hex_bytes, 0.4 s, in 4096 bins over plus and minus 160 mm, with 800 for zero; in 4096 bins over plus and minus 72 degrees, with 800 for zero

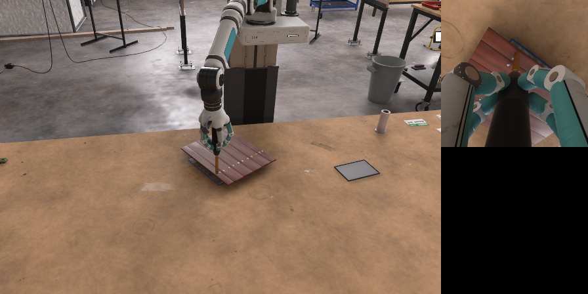R -17 690 1039, 6 100 1, -36 1 93, 27, tips 0 -22 145, 19 -7 145, 12 17 144, -13 18 144, -22 -7 144. Base. Camera 864, 0 56 83, 100 0 0

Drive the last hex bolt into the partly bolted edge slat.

7F381082E800800800EC58008017FF800800800800800800800800800800800800800800800
